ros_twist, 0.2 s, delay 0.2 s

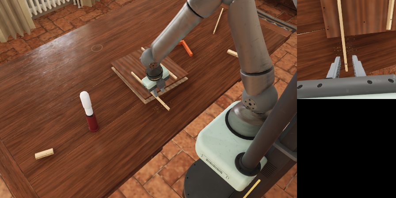R 399 140 110, -2 -20 -98, -9 -98 20, 28. Base. Camera -122 673 963, 47 -43 -77, -67 -74 0

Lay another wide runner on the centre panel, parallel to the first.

twist: {linear: {x: 0.003, y: -0.007, z: -0.048}, angular: {x: 0.27, y: -0.02, z: -0.04}}
gripper: {position: 0.031}
cmd_vel: {linear: {x: 0.000, y: 0.000}, angular: {z: 0.00}}
